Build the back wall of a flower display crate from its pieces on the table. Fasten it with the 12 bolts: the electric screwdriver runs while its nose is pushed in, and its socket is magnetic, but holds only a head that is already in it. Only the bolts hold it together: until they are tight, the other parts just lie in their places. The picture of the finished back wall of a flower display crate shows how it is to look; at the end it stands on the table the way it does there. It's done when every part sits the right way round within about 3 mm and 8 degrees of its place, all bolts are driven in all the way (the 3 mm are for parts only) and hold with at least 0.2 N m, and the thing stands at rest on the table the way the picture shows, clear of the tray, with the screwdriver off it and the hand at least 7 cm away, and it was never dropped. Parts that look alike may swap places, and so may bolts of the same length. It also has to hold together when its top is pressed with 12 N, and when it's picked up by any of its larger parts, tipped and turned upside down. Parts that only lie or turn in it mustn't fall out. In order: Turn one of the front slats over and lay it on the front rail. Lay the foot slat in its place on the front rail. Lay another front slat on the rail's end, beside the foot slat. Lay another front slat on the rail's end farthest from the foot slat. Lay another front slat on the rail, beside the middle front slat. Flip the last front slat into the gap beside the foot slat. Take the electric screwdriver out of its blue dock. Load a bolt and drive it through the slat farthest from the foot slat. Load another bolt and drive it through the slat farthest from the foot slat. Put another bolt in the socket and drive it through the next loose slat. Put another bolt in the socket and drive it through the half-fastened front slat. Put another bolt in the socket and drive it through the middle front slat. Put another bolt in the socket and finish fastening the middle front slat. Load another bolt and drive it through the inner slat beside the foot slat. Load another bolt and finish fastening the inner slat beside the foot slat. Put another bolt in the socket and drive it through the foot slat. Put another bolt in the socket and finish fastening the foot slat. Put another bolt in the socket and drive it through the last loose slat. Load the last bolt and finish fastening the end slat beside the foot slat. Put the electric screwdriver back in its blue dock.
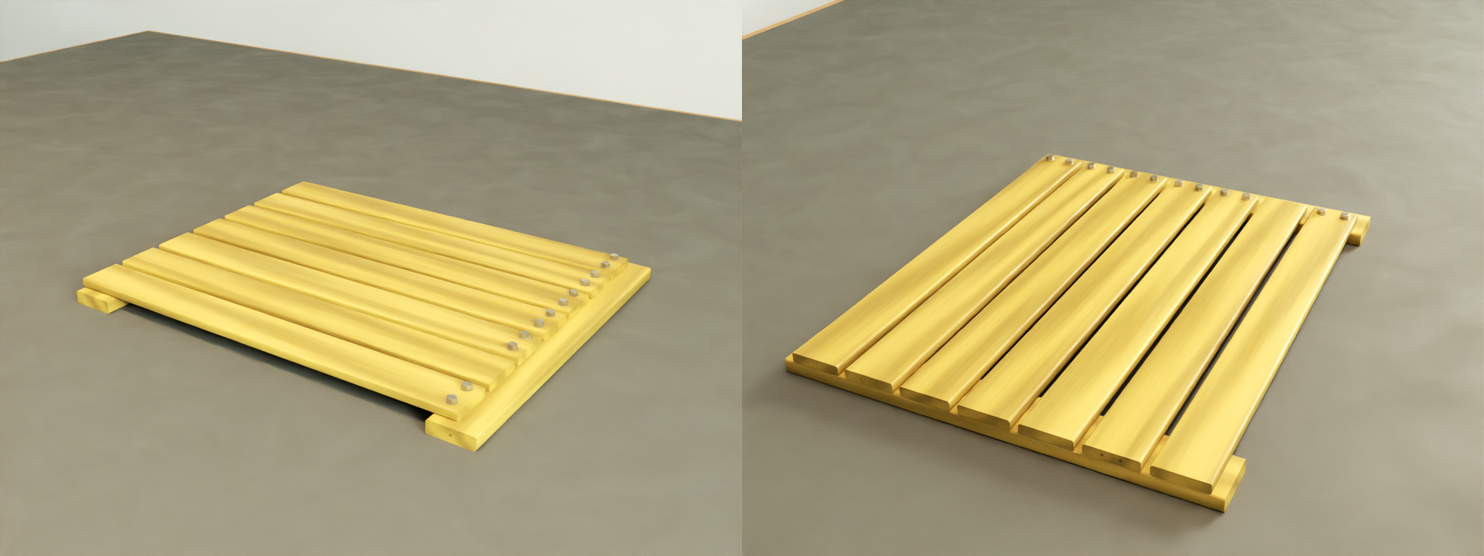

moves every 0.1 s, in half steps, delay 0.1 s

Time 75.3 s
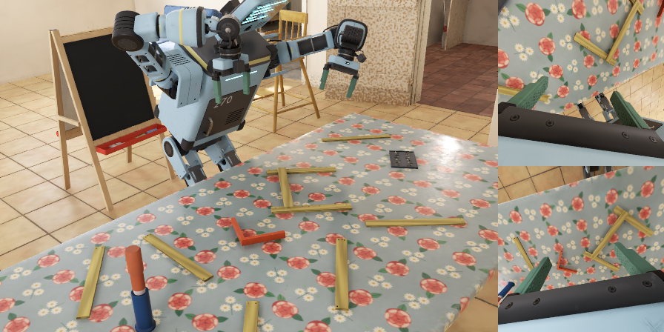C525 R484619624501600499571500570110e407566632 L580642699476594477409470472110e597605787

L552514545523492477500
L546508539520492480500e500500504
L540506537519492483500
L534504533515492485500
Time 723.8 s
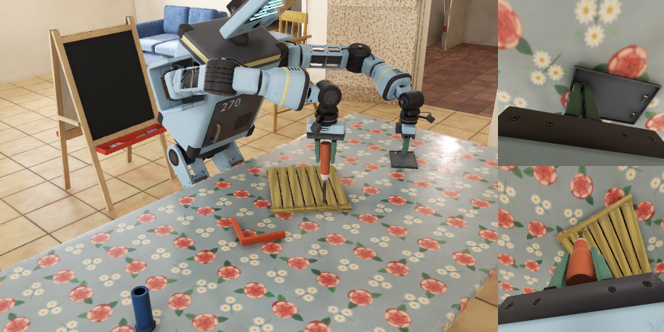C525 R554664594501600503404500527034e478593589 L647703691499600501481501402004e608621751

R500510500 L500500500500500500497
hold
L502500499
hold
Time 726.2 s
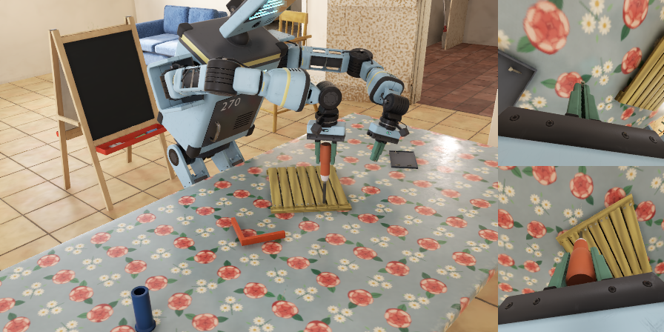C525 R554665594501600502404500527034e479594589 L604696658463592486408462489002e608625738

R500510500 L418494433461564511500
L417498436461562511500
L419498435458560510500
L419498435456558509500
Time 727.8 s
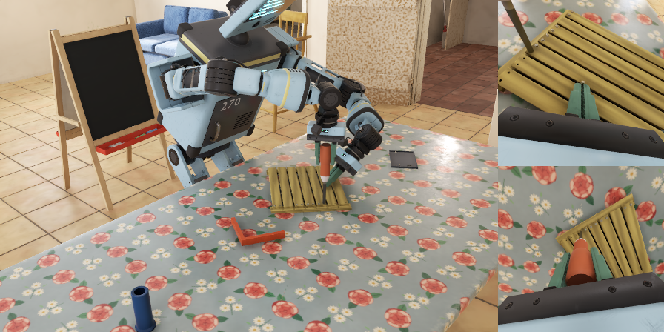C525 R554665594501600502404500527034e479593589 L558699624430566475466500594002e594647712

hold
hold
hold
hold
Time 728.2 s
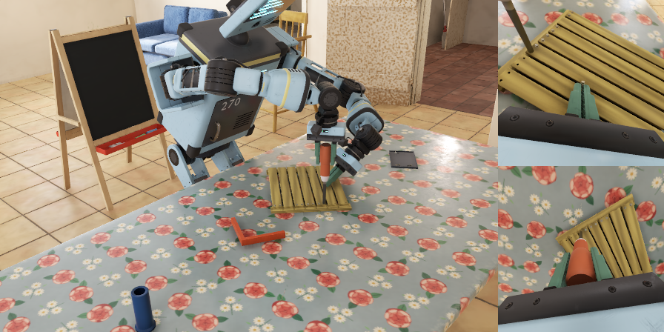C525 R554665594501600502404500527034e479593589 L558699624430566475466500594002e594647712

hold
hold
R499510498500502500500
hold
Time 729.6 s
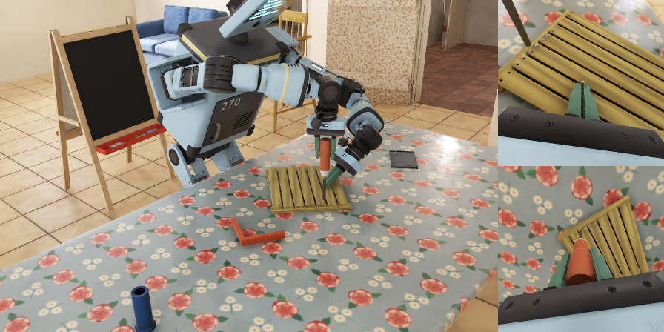C525 R554659594501600502404500527034e478591589 L558699623429566475466500594002e594647712

R507468506505500496500 L500496500
R515460513509500492500 L506488499500494500500
R528458523518500486500 L518476496497486503500
R539462533526500480500 L536470493494476507500
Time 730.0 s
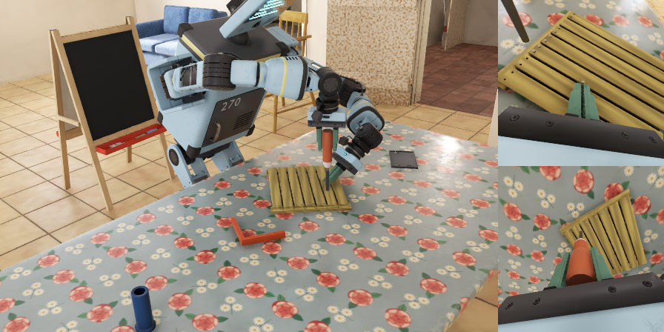C525 R557652597507599510404504527034e477589589 L560696623430566471462501592002e596646714

R546468539530500474500 L556468488492462512500
R546474539528500475500 L567470488489454516500
R539482533523500479500 L569472489488452516500
R527490525518500486500 L561476490489458514500e513504549
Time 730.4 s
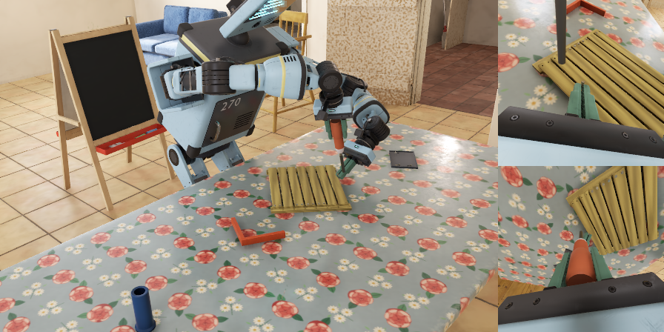C525 R567646605524592530406516529034e476594587 L573689620437556445435501576002e599647726

R515498513509500492500 L544482491491470510500
R507502506e501500502 L525490493494482507500
R501500502502500499500 L510496498497492503500e501502508
hold
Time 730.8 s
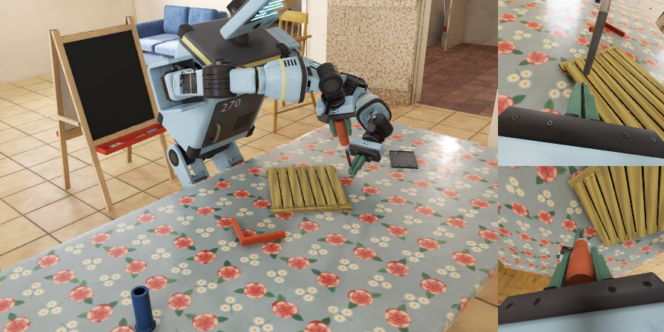C525 R569647607527590534406518529034e477595587 L580687619444550434424500565002e601648731

hold
hold
hold
hold
R500498500
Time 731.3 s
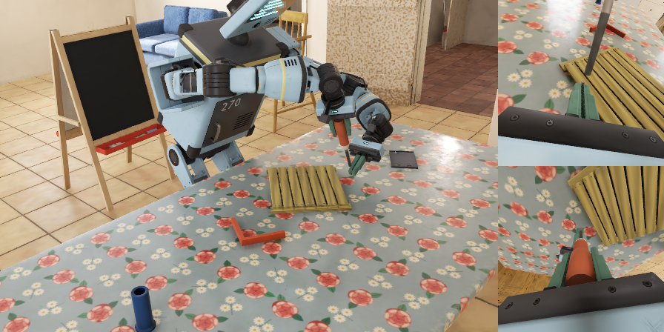C525 R569646607528590534406518530034e477594587 L580687619444550434424500565002e601647731

hold
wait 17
R500504500
R502510499
R502512499
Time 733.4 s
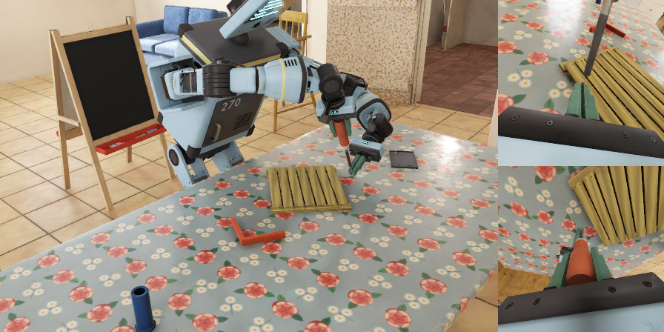C525 R569647607528590534406518530034e477595587 L580687619444550434424500565002e601647731

R502508499
R503508501 L500498500
R501508502
R502506504
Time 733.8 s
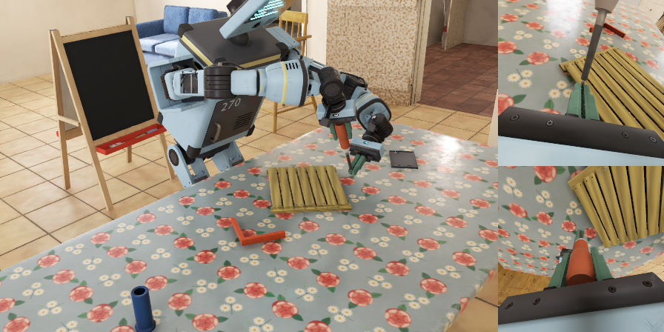C525 R569650607528590534406518530034e478596587 L580687619444550434424500565002e601647731

R502506504
R502510505
R505514507
R503514507
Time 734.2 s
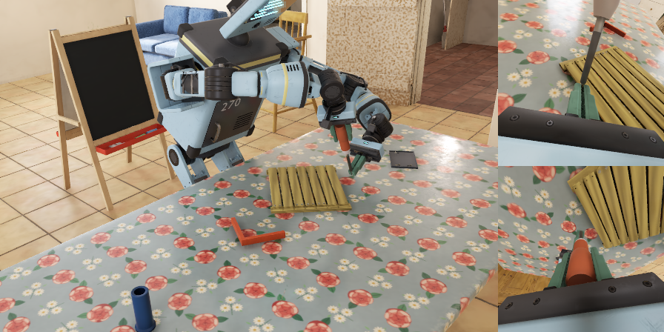C525 R570651608528590534406518530034e478597587 L580687619444550434424500565003e601647731

L499494498
R501506502
hold
R503506501
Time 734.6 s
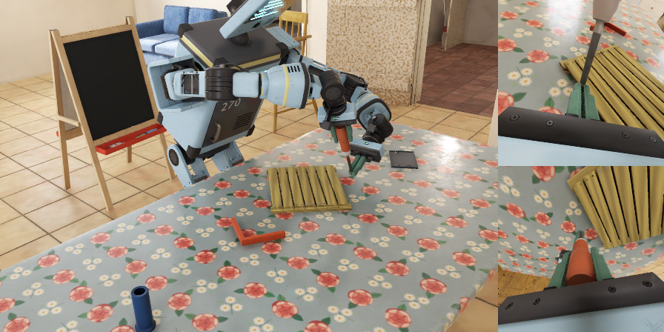C525 R570652608528590534406518530034e478597587 L580687620444551434424500565003e601647731

R501506502
R498500501
R497494499
R497494499
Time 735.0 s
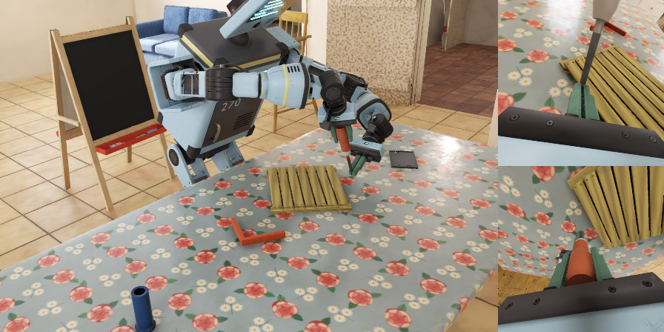C525 R570651607528590534406518530034e478597587 L580687619444550434424500565002e601647731

hold
hold
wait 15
R500498500
R500496500
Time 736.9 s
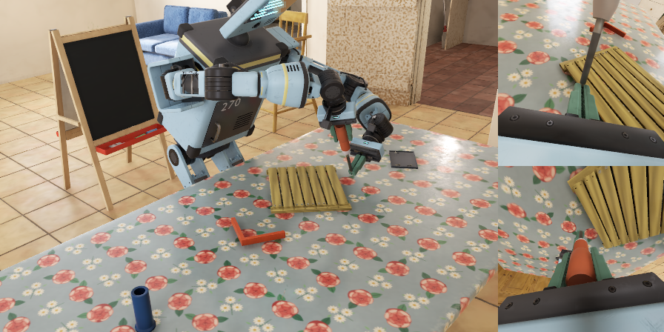C525 R570651607528590534406518530034e478597587 L580687619444550434424500565002e601647731

R497492499
R497492497
hold
R500500500
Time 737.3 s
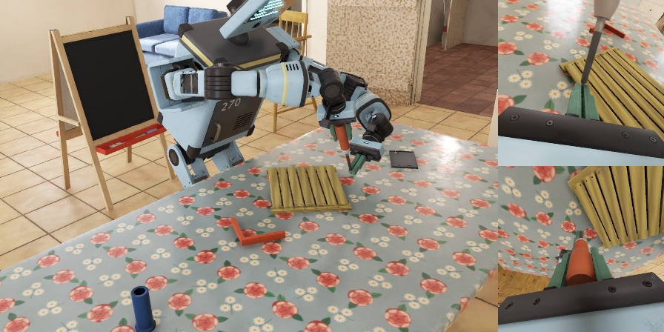C525 R569650607528590534406518530034e478596587 L580686619444549434424500565002e601647731

R502506504
R505512507
R505514507
R502510505
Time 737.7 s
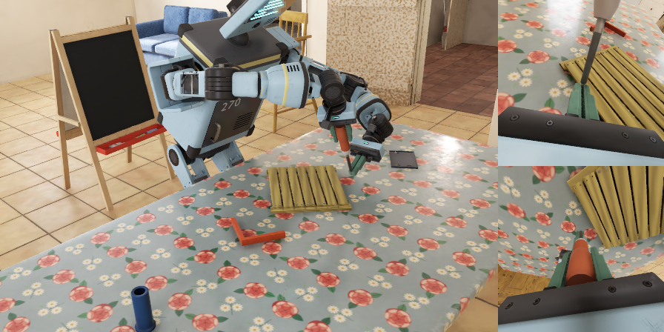C525 R570652608527590534406518529034e478597587 L580687620444550434424500565002e601647731

R502508504
R503506501
hold
R501506502
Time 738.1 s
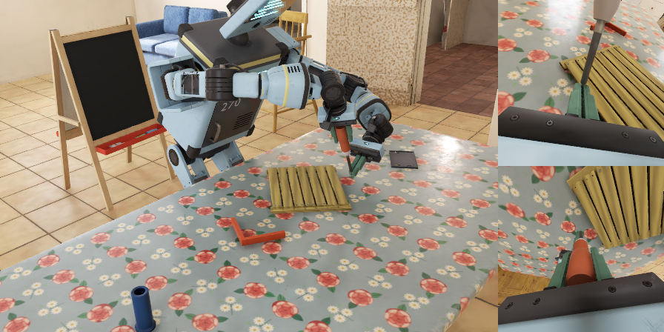C525 R570652608527590534406518529034e479598587 L580687620444550434424500565003e601647731

R498502501
R497496499
R497494499
R498496501
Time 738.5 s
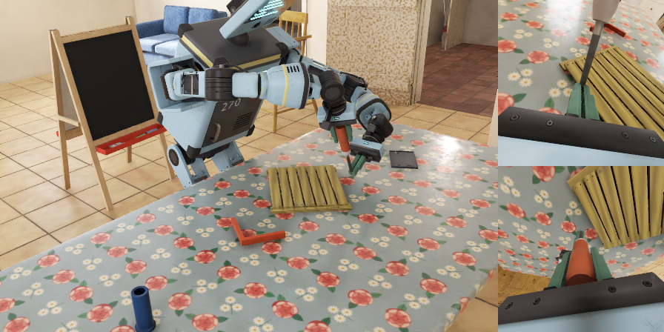C525 R570651607528590534406518530034e478597587 L580687619444550434424500565003e601647731

R500498500
hold
hold
hold
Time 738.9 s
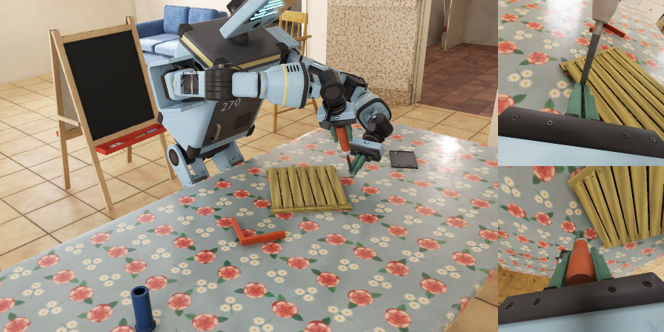C525 R570651607528590534406518530034e478597587 L580687619444550434424500565003e601647731

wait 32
L500500500500500500515
L500500500500500500510
hold
hold
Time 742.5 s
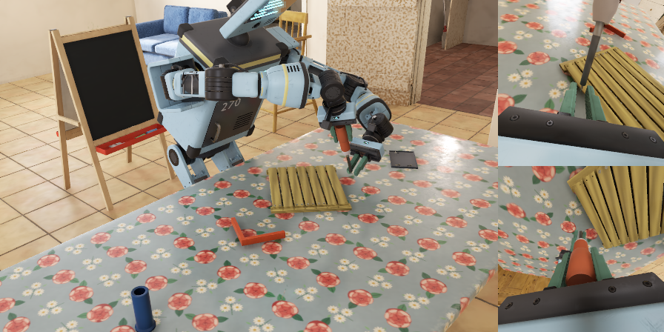C525 R570652607528590534406518530034e478597587 L580687619444550434424500565013e601647730

hold
R497496499 L505496507
R497492499 L511492515
R497490497 L523488527499502494500
R495490493496500502500 L534490542501506487500
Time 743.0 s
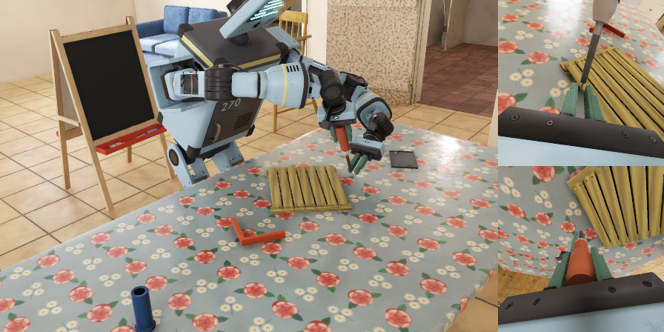C525 R570651607528590534406518530034e478597587 L582685621444550434424501565013e602646733

R487494486491500508500 L545496557502512475500
R480502478484500514500 L554504568504518465497
R471512469474500520500 L560510576506524458509
R466520463470500526500 L563516579507528456497
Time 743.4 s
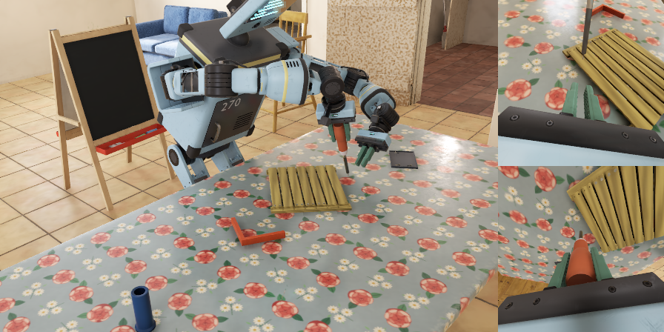C525 R566651603521594525405513528034e479593589 L592685634450562440433515572009e605640742

R469524464470500526500 L565516578508530455500
R476526469474500520500 L565516578509532457503e507466532
R482526479482500514500 L565516578510534458500
R488524488491500508500 L564516581513536459500
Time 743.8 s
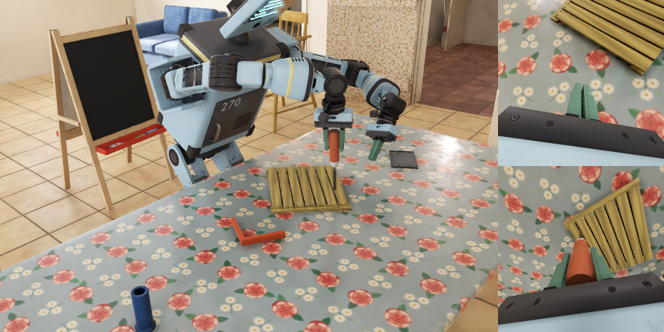C525 R560657596504600505404502527034e482591592 L606689652462580455459529586006e606633750

R496518495 L564516581515538460500
R500512500 L566514580516538462500
L566514580517538464500
L569512581518540466500
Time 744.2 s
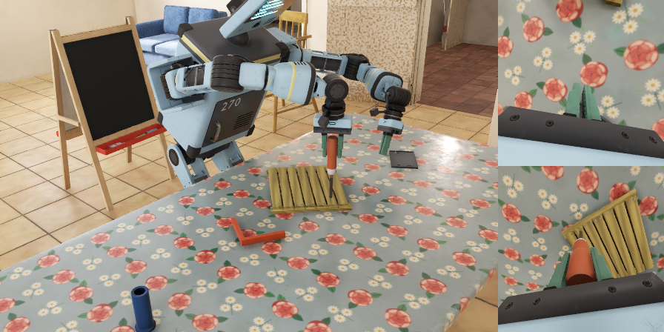C525 R559660595501600503404501527034e483592592 L619692667475592471489528596006e606630754

L569510581521540469500
L565514578523540472500e500482515
L556516567520536476500
L546520554516528482500
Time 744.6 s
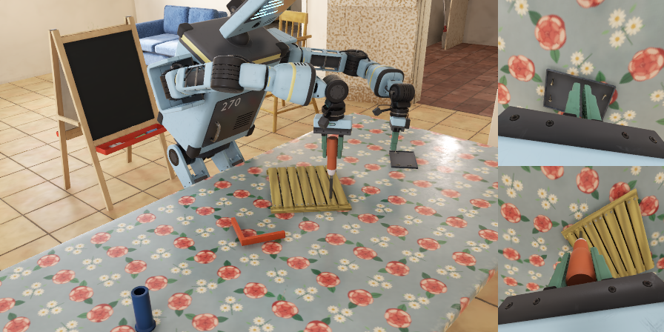C525 R559661595501600503404501526034e483592592 L634695684492599490524512596006e606627759

L529524535510518489500
L515526520506510493500
L506522508
L501516502
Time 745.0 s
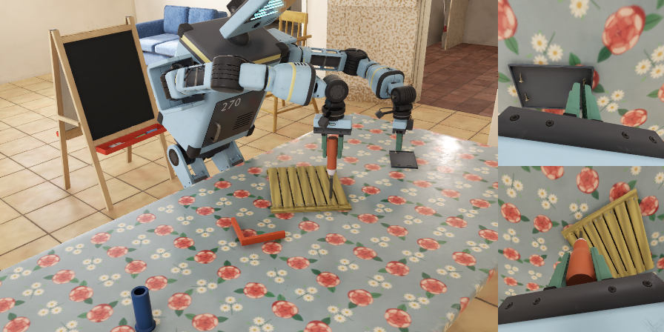C525 R559660595501600503404501526034e483592592 L641700693501600499539501592006e606628760

hold
hold
hold
hold
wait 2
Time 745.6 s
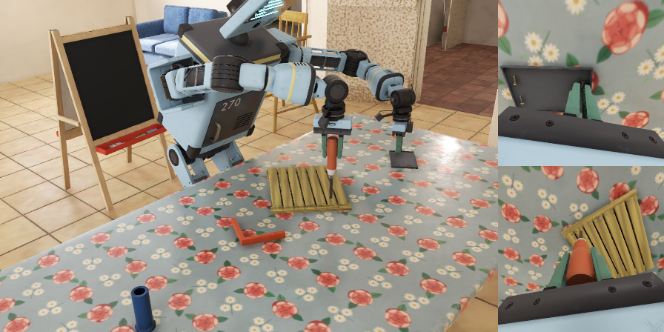C525 R559660595501600503404501527034e483592592 L641701693501600499539501592006e606628760

hold
hold
hold
hold
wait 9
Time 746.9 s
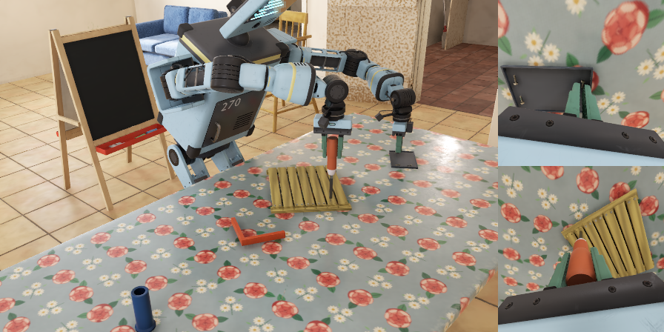C525 R559660595501600503404501526034e483592592 L641701693501600499539501592006e606628760

hold
hold
hold
hold
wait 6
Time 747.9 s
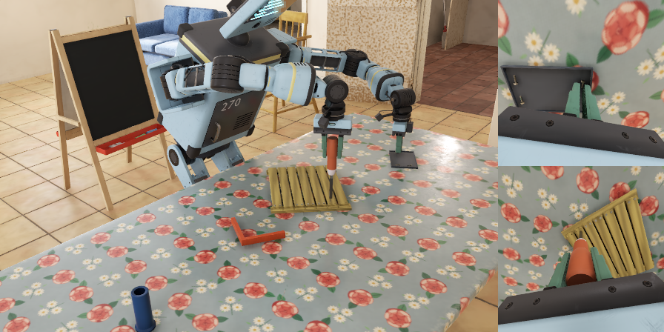C525 R559660595501600503404501526034e483592592 L641701693501600499539501592006e606628760

hold
hold
hold
hold
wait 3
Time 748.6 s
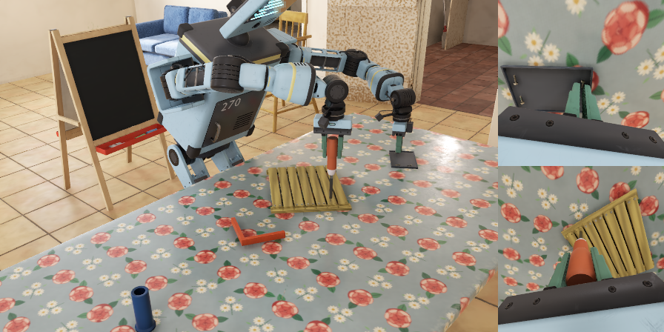C525 R559660595501600503404501526034e483592592 L641701693501600499539501592006e606628760

hold
R497498499 L501500502502492499500
R495500493 L503502501502482499500
R496500491 L503502501500482500500
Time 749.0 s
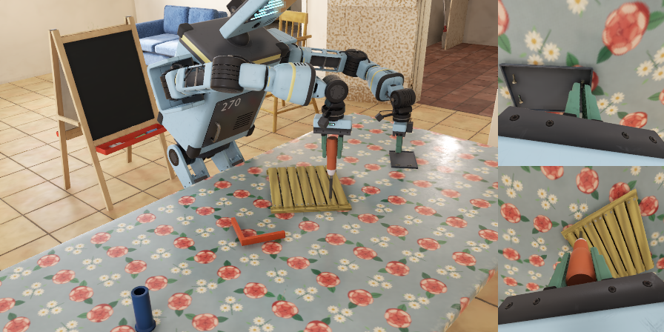C525 R559661595501600503404501526034e482592592 L642702693501600500533500594006e606628759

R498502495 L500504500
L500504500
R500502500 L500506500
R499502498
